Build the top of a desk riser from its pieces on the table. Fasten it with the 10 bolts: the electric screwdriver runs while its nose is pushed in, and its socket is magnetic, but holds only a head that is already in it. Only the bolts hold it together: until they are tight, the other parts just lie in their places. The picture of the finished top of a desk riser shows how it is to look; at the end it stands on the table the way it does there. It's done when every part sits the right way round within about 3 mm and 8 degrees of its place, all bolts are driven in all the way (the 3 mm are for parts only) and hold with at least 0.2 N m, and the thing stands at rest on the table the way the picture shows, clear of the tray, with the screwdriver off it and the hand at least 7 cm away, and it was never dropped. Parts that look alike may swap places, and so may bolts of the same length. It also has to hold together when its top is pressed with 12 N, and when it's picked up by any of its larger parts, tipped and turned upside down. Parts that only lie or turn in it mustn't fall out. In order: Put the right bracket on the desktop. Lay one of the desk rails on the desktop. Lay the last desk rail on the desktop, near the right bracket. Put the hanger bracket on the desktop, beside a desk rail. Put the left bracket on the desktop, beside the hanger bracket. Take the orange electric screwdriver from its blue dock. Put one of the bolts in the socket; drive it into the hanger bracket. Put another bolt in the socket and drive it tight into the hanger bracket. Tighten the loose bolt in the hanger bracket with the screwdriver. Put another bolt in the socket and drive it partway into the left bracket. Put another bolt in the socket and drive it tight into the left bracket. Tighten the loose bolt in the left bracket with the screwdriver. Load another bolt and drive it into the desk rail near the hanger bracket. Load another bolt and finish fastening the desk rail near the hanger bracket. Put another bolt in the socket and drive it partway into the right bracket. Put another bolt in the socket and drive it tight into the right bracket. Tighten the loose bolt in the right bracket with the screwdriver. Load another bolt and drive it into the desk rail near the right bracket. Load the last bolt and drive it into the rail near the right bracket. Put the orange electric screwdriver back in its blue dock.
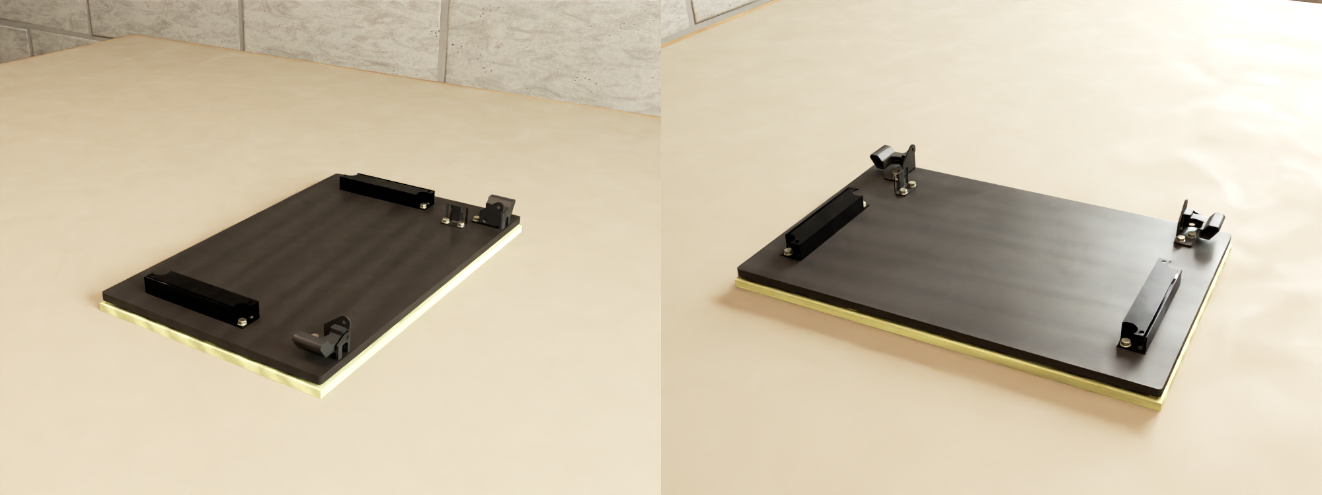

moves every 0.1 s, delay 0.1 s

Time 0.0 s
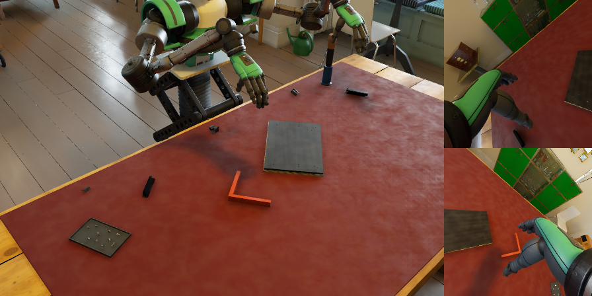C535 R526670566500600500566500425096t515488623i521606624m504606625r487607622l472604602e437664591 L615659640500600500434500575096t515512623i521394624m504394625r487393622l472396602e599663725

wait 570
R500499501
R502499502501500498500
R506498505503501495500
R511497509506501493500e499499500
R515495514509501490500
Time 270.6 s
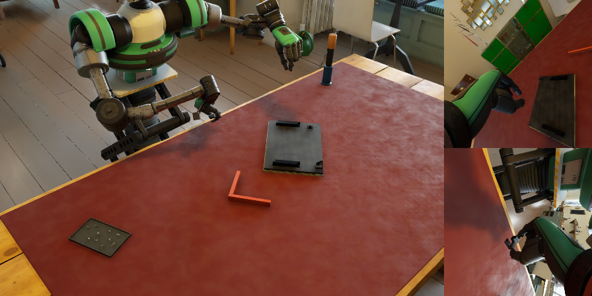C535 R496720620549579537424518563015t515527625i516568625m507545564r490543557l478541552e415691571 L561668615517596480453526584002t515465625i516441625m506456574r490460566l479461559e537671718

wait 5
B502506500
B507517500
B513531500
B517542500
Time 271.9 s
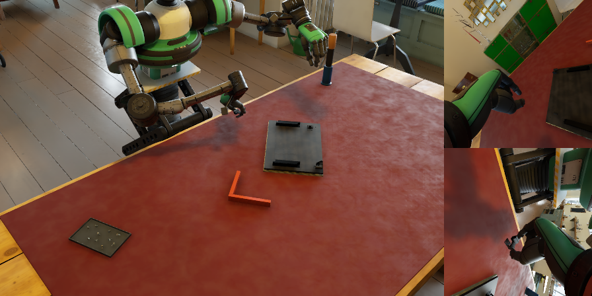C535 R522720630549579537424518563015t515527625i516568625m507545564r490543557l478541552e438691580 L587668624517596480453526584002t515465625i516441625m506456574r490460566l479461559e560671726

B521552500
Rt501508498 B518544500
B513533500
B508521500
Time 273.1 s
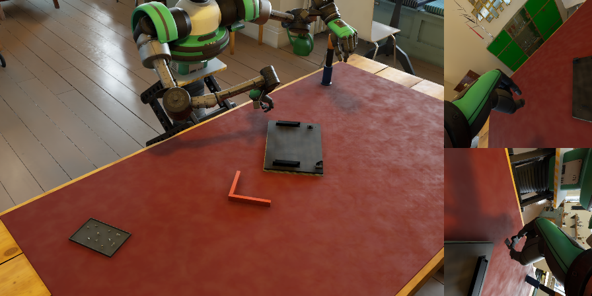C535 R547720639549579537424518563015t515527624i516568625m507545564r490543557l478541552e465691590 L612668633517596480453526584002t515465625i516441625m506456574r490460566l479461559e588671736

hold
hold
hold
hold
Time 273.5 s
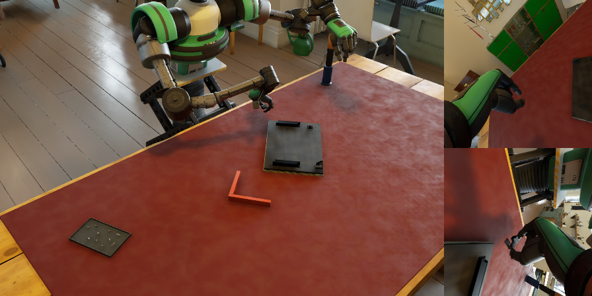C535 R546720639549579537424518563015t515527624i516568625m507545564r490543557l478541552e465691590 L611668633517596480453526584002t515465625i516441625m506456574r490460566l479461559e587671736

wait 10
R503496499500502500500
R509491497500506500500
R518483495500511500500
R526475492500515500500
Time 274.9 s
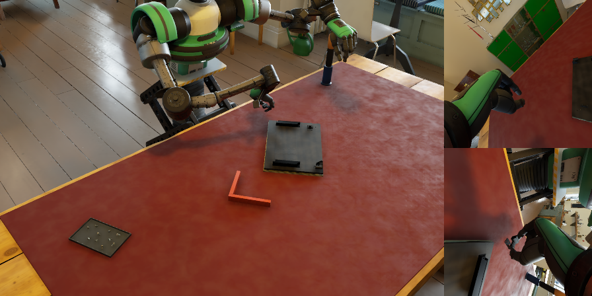C535 R548718638550579535427518566015t515527624i516568625m507545564r490543557l478541552e466691589 L611668633517596480453526584002t515465625i516441625m506456574r490460566l479461559e587671736

R531472491500518500500
R534473490500520500500
R534479490500520500500
R534485489500520500500
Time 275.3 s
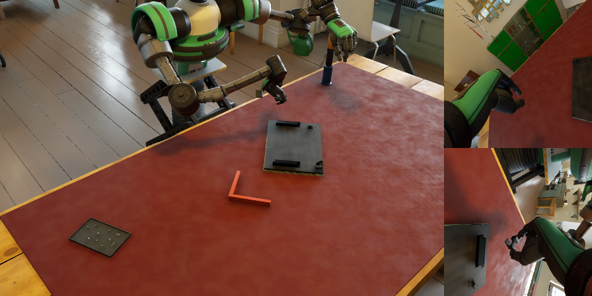C535 R561708634557580522445517581015t515527624i516568625m507545564r490543557l478541552e472686590 L611668633517596480453526584002t515465625i516441625m506456574r490460566l479461559e587671736

R534493489499520500500
R535502489499520499500t500507499
R534511489500520499500
R533519489500520500500
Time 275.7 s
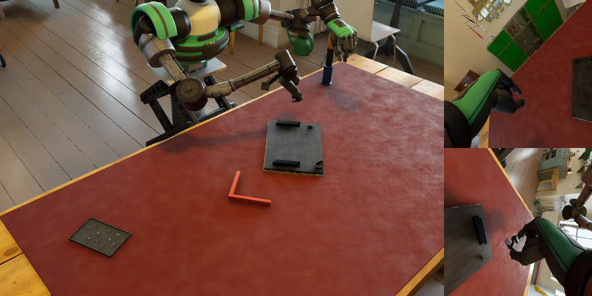C535 R575705629560580505470517594015t515527624i516568625m507545564r490543557l478541552e479683592 L611668633517596480453526584002t515465625i516441625m506456574r490460566l479461559e587671736

R533525489499520500500
R533527490499520500500
R527529492500516499500
R517530495500511499500
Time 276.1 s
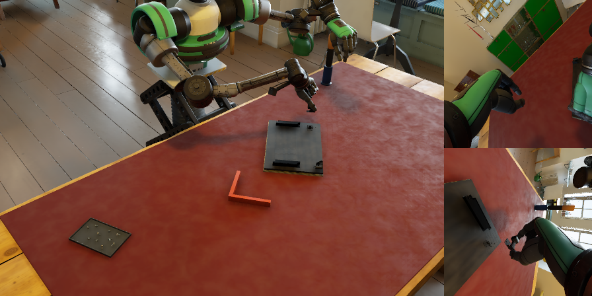C535 R589714623558581488497517599015t515526625i516568625m507545564r490543557l478541552e485683598 L611668633517596480453526584002t515465625i516441625m506456574r490460566l479461559e587671736

R508528497
R503523499499502499500
R500516501
hold
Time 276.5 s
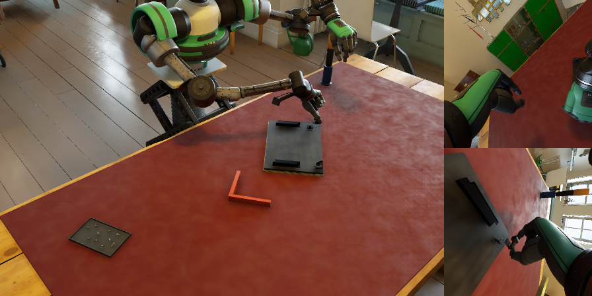C535 R594725622557580482508517598015t515526625i516568625m507545564r490543557l478541552e486686602 L611668633517596480453526584002t515465625i516441625m506456574r490460566l479461559e587671736

R499502500
hold
hold
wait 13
R500500500t501506499i500494499e501497498
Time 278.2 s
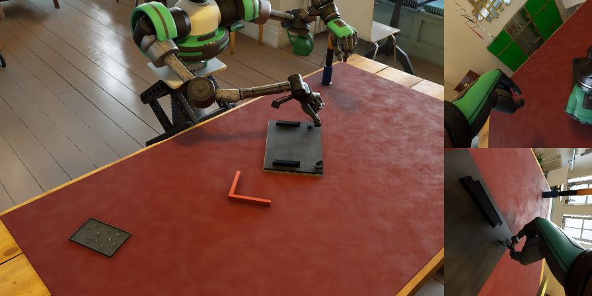C535 R594727622557580481508517598015t515526625i516568625m507545564r490543557l478541552e486687602 L611668633517596480453526584002t515465625i516441625m506456574r490460566l479461559e587671736

R500503500t501505499i500495499m500499501r500500501l500500501
R501504500m500499502r500499502l500499501e501496497
R500505500t500504499i500496499l501499502
R500503499m500500502r500499502e500496496
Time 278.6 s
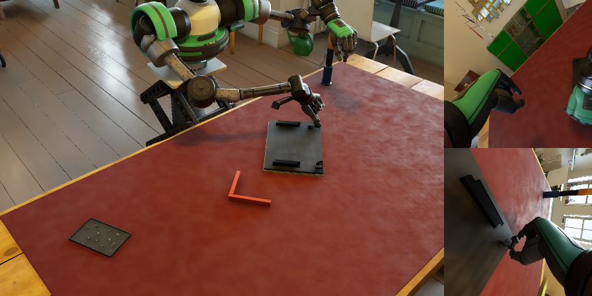C535 R595728622557580481508518598015t516526625i515568625m507544566r490542558l478541553e486686601 L611668633517596480453526584002t515465625i516441625m506456574r490460566l479461559e587671736

Rm500500502l501500502
Rt500503499m500500502r500500502
Rm500500502
hold
Ri501497500l500499501
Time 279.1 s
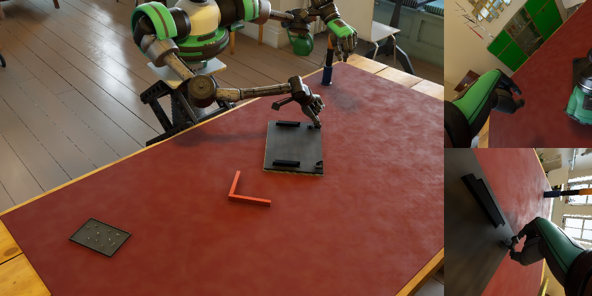C535 R595729622557580481508517598015t515526624i515568625m507544568r490541561l479540555e486685600 L611668633517596480453526584002t515465625i516441625m506456574r490460566l479461559e587671736

Rm500500501
Rr500499501
Rt499503500i500496499
hold
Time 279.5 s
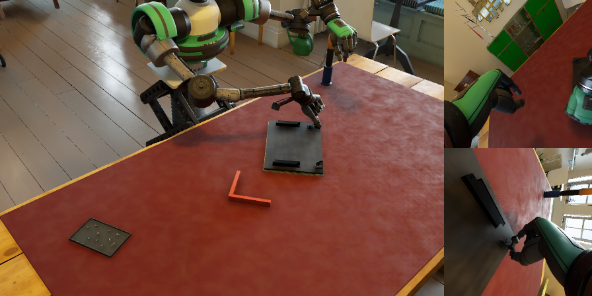C535 R594729622557580481508517598015t515526624i515568626m507544569r490541562l479539556e486685600 L611668633517596480453526584002t515465625i516441625m506456574r490460566l479461559e587671736

Rm500500501
Rt500504499
Rt501504499
hold
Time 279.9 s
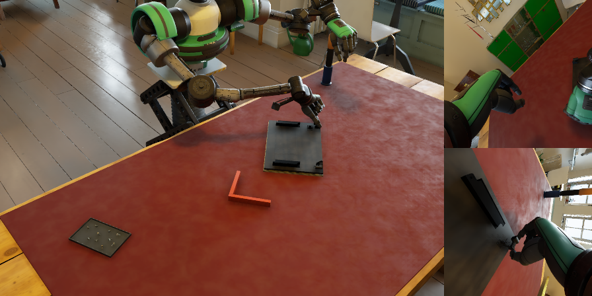C535 R594729622557580481508517598015t515526624i515568625m507543570r490541562l479539556e486685600 L611668633517596480453526584002t515465625i516441625m506456574r490460566l479461559e587671736

Rt500503500i500498500
Rt500501500i500499500
Rt500499500i500501500
Rt500498500
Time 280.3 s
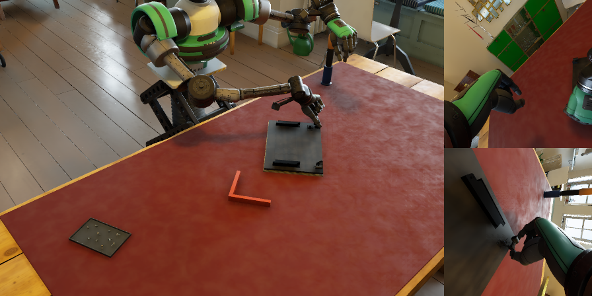C535 R594729622557580481508517598014t515526625i515568626m507543570r490540562l479539556e486685600 L611668633517596480453526584002t515465625i516441625m506456574r490460566l479461560e587671736

Rt500497500i500503500
Rt500494500i500505500m500500501r500500501l500500501
Ri500505500m500500503r500500502l500500502
Rr500500503l500500503
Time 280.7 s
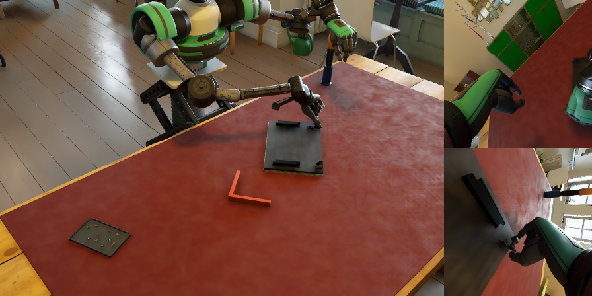C535 R594729622557580481508517598021t515522625i515572626m507543571r490540563l479539557e486685600 L611668633517596480453526584002t515465625i516441625m506456574r490460566l479461560e587671736

Rm500500503
Rr500500502
R500499500
R498494501
R496488501
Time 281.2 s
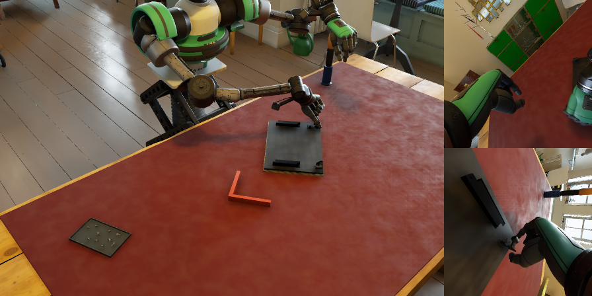C535 R594729622557580481508517598024t515519624i515574626m507543574r490540566l479539559e486685600 L611668633517596480453526584002t515465625i516441625m506456574r490460566l479461560e587671736

R494481502
R493477503
R493478502
R495484501
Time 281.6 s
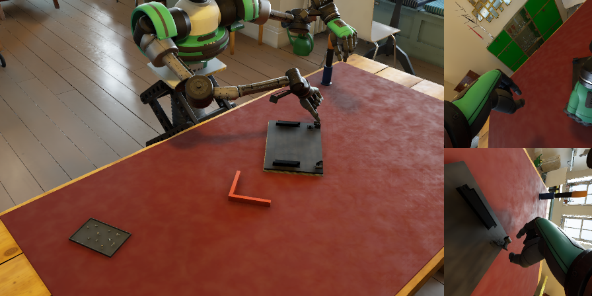C535 R592721623557580481508517598025t515519624i515574626m507543574r490540566l479539559e484683598 L611668633517596480453526584002t515465625i516441625m506456574r490460566l479461560e587671736

R497491501
hold
hold
hold
hold
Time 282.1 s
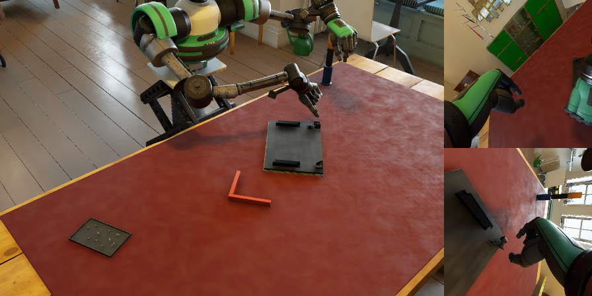C535 R591718623557580481508517598025t515519624i515574626m507543574r490540566l479539559e483683596 L611668633517596480453526584002t515465625i516441625m506456574r490460566l479461560e587671736

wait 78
Lt500502500i500497501m500500501
Lt500513502i500485503m499499514r500501506l501501502
Lt500529502i502470502m498485536r499497528l501503517
Lt500537499i503465499m498455546r497469551l498487540
Lt500534496i505469496m499447534r496441547l494453545
Lm500456514r497444525l492439526
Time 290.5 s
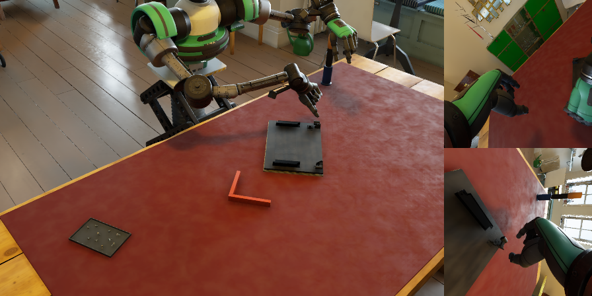C535 R591718623557580481508517598025t515519624i515574626m507543574r490540566l479539559e483683596 L611668633517596480453526584064t515497626i518407627m504429619r488446610l479458591e587671736

Lm500476502r501464504l493453503
Lm500489500r501483498l499478494
Lm500495500l500490495
Ll501494497
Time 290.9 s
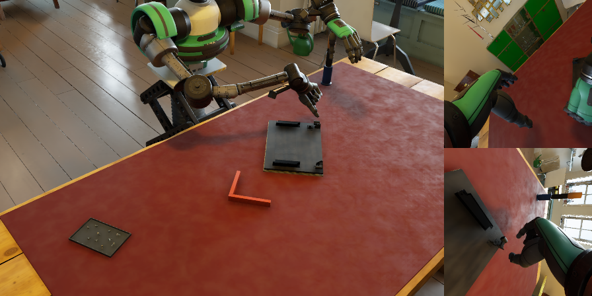C535 R591718623557580481508517598025t515519624i515574626m507543574r490540566l479539559e483683596 L611668633517596480453526584096t515512623i521395624m504396625r487397622l471401605e587671736

hold
hold
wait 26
L500500502499500501500
L502500511497499503500
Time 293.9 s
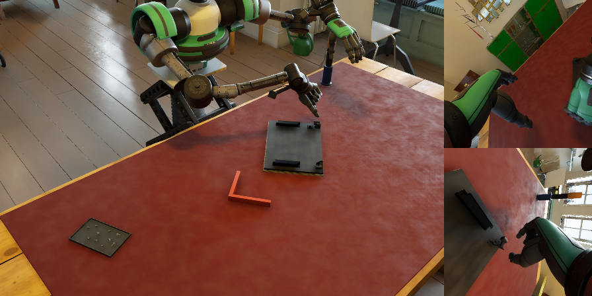C535 R591718623557580481508517598025t515519624i515574626m507543574r490540566l479539559e483683596 L611668633517596480453526584096t515512623i521394624m504394625r487393622l472396602e587671736

L504500519494498506500
R500499501 L504499523493498507500e489482539
L504499523493498507500e486474542
L502499520493498507500e486482533
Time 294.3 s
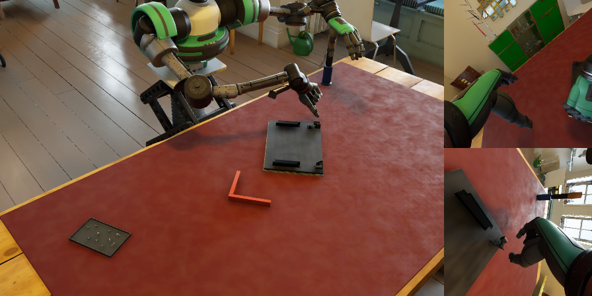C535 R591718623557580482508517598025t515519624i515574626m507543574r490540566l479539559e483683596 L613668640510596473448529581096t515512623i521394624m504394625r487393621l472396602e584668747

L501499520493498507500
L504501529491498510500e478546508
L508500539488497513500
L509502544487496514500
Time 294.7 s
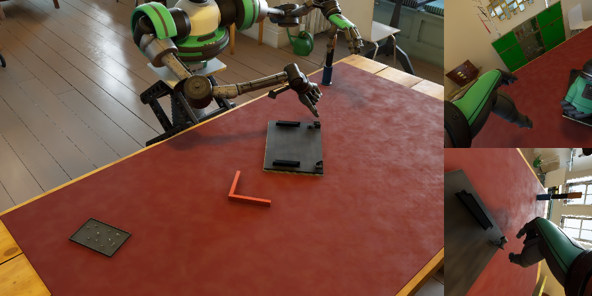C535 R591718623557580481508517598025t515519624i515574626m507543574r490540566l479539559e483682596 L614668652498591458441533574096t515512623i521394624m504394625r487393621l472396602e574678756

L508503544487495514500
L507502543488496514500
L507502542488497514500
L507503542487497514500
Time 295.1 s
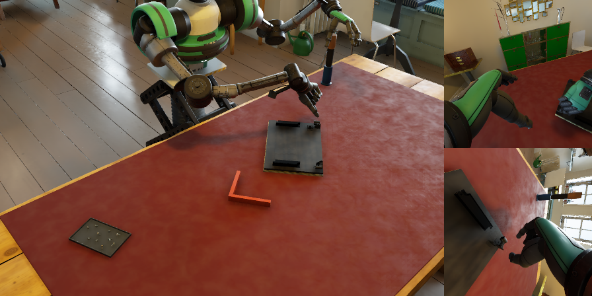C535 R591718623557580481508517598025t515519624i515574626m507543574r490540566l479539559e483682596 L616668668486581443431533564096t515512623i521394624m504394625r487393621l472396602e563692756

L507503541487496514500
L506503542487496514500
L506503542487497514500
L506503541486497514500
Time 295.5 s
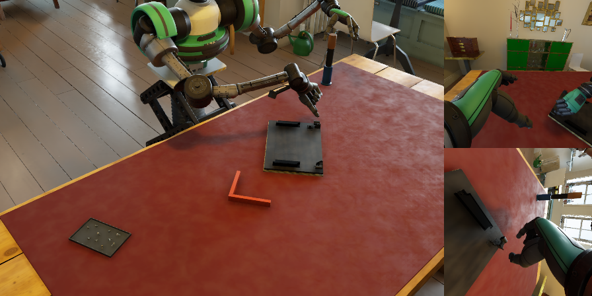C535 R591718623557580481508517598025t515519624i515574626m507543574r490540566l479539559e483682596 L618668685476564427421531553096t515512623i521394624m504394625r487393621l472396602e554701754

L506503540486497514500
L506503540487497514500
L506503541487497514500
L506503541486497514500
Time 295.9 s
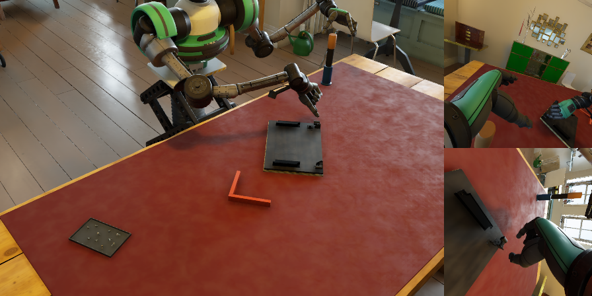C535 R591718623557580481508517598025t515519624i515574626m507543574r490540566l479539559e483682596 L621669702469543415413524544096t515512623i521394624m504394625r487393621l472396602e548705753

L506503541486497514500
L506502540487496514500
L505503540487496514500
L504507539487497513500
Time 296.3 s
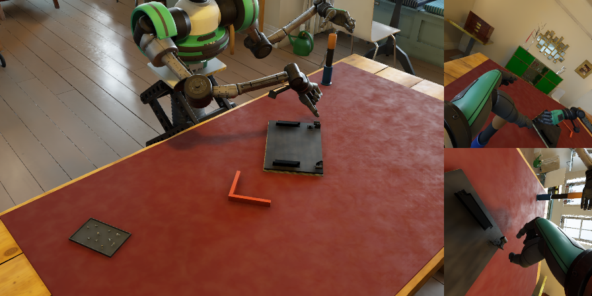C535 R591718623557580481508517598025t515519624i515574626m507543574r490540566l479539559e483682596 L623669719468519407407514534096t515512623i521394624m504394625r487393621l472396602e546706752

L504513536487497512500
L503524526490497510500
L501534515493498508500
L499544503496499504500
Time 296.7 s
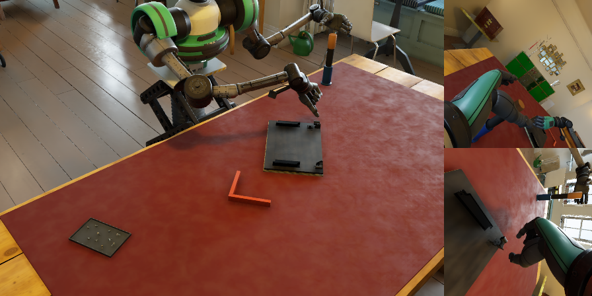C535 R591718623557580481508517598025t515519624i515574626m507543574r490540566l479539559e483682596 L625676732471498404404504529096t515512623i521394624m504394625r487393621l472396602e544707752

L497547493
L495541485
L494530479
L492516474
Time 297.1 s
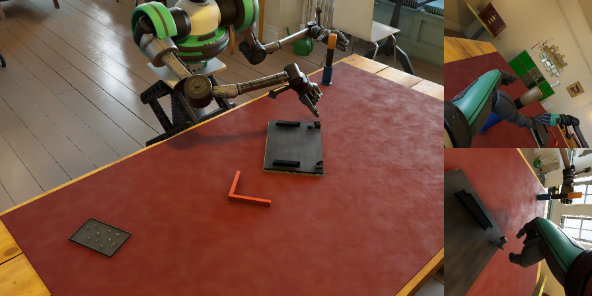C535 R591718623557580481508517598025t515519624i515574626m507543574r490540566l479539559e483682596 L623693728472495404404502528096t515512623i521394624m504394625r487393621l472396602e539711748

L491505471
L491500471
L491498471
L492498473500500501500
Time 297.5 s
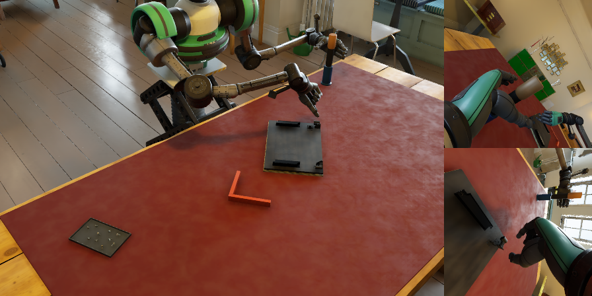C535 R591718623557580481508517598025t515519624i515574626m507543574r490540566l479539559e483682596 L619696715472495404404503528096t515512623i521394624m504394625r487393621l472396602e532716740

L492498475
L494498481
L496499487
L498499494
